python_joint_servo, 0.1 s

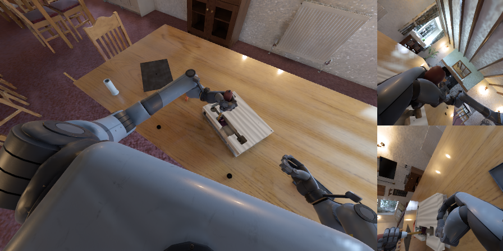R joints -49 52 11 124 130 -29 28, 361 -285 122, 36 93 1, 77 -29 -57, 0, tips 18 39 107, 24 50 109, 6 43 72, -13 41 64. L joints 25 29 -29 89 128 -70 6, 447 -39 214, -76 -64 3, -64 76 -3, 0, tips 38 -59 104, 24 -37 71, 6 -36 70, -12 -32 64. Torso joints 672. Base. Head 21 62. Camera 110 23 647, 44 17 -88, 36 -93 0
right.servo_j([-0.851, 0.914, 0.185, 2.168, 2.275, -0.503, 0.492])
right.gripper.move(0.000)
right.move_thumb(0.018, 0.039, 0.107)
right.move_index(0.024, 0.050, 0.109)
right.move_middle(0.006, 0.043, 0.072)
right.move_ring(-0.013, 0.041, 0.064)
left.servo_j([0.442, 0.502, -0.511, 1.556, 2.231, -1.225, 0.104])
left.gripper.move(0.000)
left.move_thumb(0.038, -0.059, 0.104)
left.move_index(0.024, -0.037, 0.071)
left.move_middle(0.006, -0.036, 0.070)
left.move_ring(-0.012, -0.032, 0.064)
torso.move(0.672)
base.move(0.000, 0.000, 0.000)
head.move(0.366, 1.086)

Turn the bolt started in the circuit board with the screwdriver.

right.servo_j([-0.852, 0.914, 0.186, 2.169, 2.276, -0.503, 0.491])
right.move_thumb(0.018, 0.040, 0.107)
right.move_index(0.024, 0.050, 0.108)
left.servo_j([0.442, 0.504, -0.503, 1.554, 2.240, -1.232, 0.110])
left.move_thumb(0.036, -0.064, 0.102)
left.move_index(0.024, -0.044, 0.056)
left.move_middle(0.008, -0.045, 0.056)
left.move_ring(-0.012, -0.044, 0.054)
